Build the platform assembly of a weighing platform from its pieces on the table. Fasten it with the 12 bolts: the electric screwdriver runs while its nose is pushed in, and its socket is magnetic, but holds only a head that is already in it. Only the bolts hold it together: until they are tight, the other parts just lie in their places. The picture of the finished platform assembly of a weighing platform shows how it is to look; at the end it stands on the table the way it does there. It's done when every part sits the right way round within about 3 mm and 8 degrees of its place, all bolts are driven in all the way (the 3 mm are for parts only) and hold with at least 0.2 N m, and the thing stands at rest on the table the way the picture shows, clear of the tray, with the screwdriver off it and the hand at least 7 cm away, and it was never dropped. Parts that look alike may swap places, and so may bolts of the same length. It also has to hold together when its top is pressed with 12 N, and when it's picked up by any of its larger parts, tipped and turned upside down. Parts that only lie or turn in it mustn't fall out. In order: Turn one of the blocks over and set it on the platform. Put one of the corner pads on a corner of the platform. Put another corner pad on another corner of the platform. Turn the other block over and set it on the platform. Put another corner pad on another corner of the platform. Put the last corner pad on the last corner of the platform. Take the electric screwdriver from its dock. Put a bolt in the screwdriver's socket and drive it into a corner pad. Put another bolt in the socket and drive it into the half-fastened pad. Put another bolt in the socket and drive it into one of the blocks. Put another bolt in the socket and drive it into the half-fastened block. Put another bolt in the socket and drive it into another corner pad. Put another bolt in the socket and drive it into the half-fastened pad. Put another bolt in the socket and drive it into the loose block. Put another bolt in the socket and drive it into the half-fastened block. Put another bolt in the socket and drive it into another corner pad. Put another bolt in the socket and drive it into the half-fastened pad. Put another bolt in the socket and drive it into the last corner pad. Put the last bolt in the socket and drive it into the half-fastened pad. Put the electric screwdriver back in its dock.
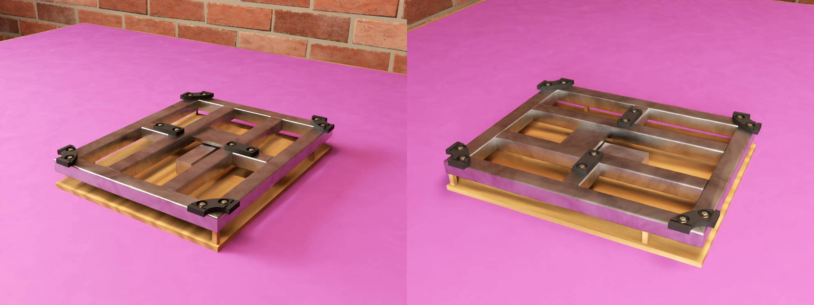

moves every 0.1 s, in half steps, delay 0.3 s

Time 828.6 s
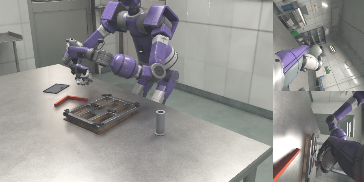C521 R430635632501552415599488494000t517540606i519553608m507544571r490541563e412616745 L416577632450470581586488549000t535435602i520461566m506462566r490465560e527618629

R500498498498484494500 L494510496500502488500
R502500500500492498500 L500506498500502494500m500491492
hold
hold
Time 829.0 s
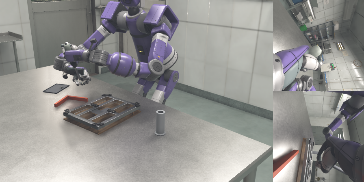C521 R431635632527547416596478518000t517540606i519553608m507544571r490541563e413615736 L412581629449475582585471544000t535435602i520461566m505462566r490465560e524612625

L500498502
R500500500500500500500
hold
R500500500
Li501492491
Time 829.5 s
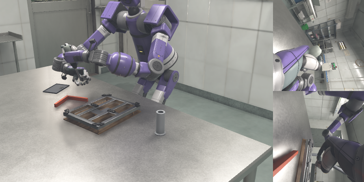C521 R431635632530547417595477522000t517540606i519553608m507544571r490541563e413615734 L412582629449476583585468543000t535435602i520461566m505462566r490465560e524612624

hold
Lm501491493
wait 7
Lm499491492
hold
hold
hold
hold
hold
hold
Lr499490494
hold
hold
hold
Lm501491492r499491493
hold
